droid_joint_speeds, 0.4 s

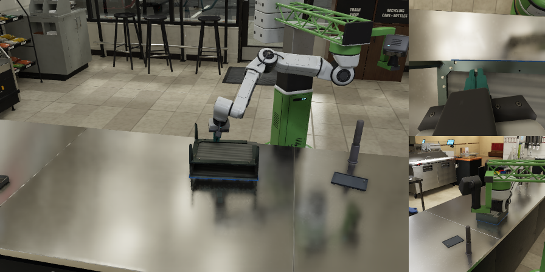R joints 113 102 -125 80 95 -78 156, 278 -621 107, -40 1 -91, 20 98 -8, 6. Torso joints 358. Base. Camera 1852 -1168 965, -85 26 -45, 30 95 -1

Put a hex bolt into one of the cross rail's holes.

[0.00, -0.01, -0.01, 0.00, -0.01, 0.01, 0.01, 1.00, 0.000, 0.000, 0.000, 0.000]
